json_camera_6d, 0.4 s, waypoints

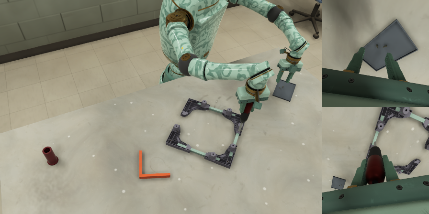R 347 8 1105, 3 60 80, -99 13 -6, 32. L 667 -147 1494, -11 76 64, 99 3 13, 46. Base. Camera 1086, 0 -66 -75
{"right": {"position": [0.347, 0.008, 1.105], "rotation": [0.135, 0.791, -0.597, -0.990, 0.127, -0.057], "gripper": 0.032}, "left": {"position": [0.667, -0.147, 1.494], "rotation": [-0.086, -0.646, 0.758, 0.991, 0.025, 0.134], "gripper": 0.046}, "base": [0.000, 0.000, 0.000]}

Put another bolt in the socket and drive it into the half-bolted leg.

{"right": {"position": [0.314, 0.053, 1.088], "rotation": [0.341, 0.715, -0.610, -0.940, 0.257, -0.224], "gripper": 0.000}, "left": {"position": [0.684, -0.141, 1.505], "rotation": [0.453, -0.658, 0.601, 0.891, 0.345, -0.294], "gripper": 0.046}, "base": [0.000, 0.000, 0.001]}
